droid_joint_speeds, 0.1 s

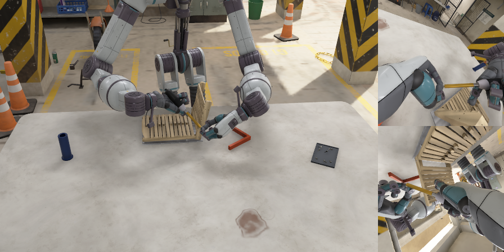R joints 8 36 -2 101 -59 91 -30, 493 -203 237, 35 89 29, -70 46 -54, 0, tips 85 117 97, 31 59 101, 7 49 87. L joints 39 6 -37 75 76 -75 13, 567 -192 105, -72 -52 -47, -67 68 28, 0, tips 25 -51 132, 28 -64 136, 8 -55 85. Torso joints 561. Base. Camera 1711 -815 966, -75 37 -54, 44 90 0

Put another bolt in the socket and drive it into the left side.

[0.00, 0.00, 0.00, 0.00, 0.00, 0.00, 0.00, 1.00, 0.000, 0.000, 0.000, 0.000, 0.000, 0.000, 0.000, 0.000, 0.000, -0.01, 0.00, 0.00, 0.04, -0.01, 0.00, 0.03, 1.00, 0.000, 0.000, 0.000, 0.000, 0.000, 0.000, 0.000, 0.000, 0.000, 0.000, 0.000, 0.000, 0.00]
